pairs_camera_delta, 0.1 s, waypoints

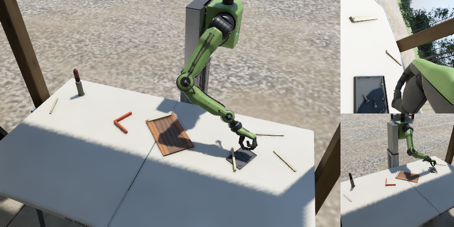R 420 201 1525, 7 99 13, 98 -5 -17, 0, tips 18 39 106, 19 52 108, 7 44 68, -10 41 61. Base. Camera 1197, -1 -76 -65

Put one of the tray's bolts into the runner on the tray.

position x=-19 y=-4 z=+15 rotation rx=-7.9 ry=-13.8 rz=-4.7 thumb thumb_x=+0 thumb_y=+2 thumb_z=+0 index index_x=+0 index_y=-3 index_z=-1 middle middle_x=+0 middle_y=+0 middle_z=+1 ring ring_x=+0 ring_y=+0 ring_z=+1 | base forward=+0 left=+0 turn_left=-0.1
